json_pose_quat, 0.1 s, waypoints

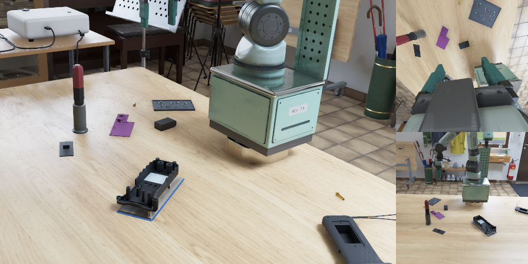R 147 -326 1095, 0 1 -100, -100 1 0, 90. Camera 1019 914 1405, -59 -70 -40, -78 63 6
{"arm": {"position": [0.147, -0.326, 1.095], "rotation": [0.003, -0.705, 0.709, 0.001], "gripper": 0.090}}

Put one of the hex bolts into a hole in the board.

{"arm": {"position": [0.111, -0.347, 1.063], "rotation": [-0.001, -0.657, 0.754, 0.002], "gripper": 0.091}}
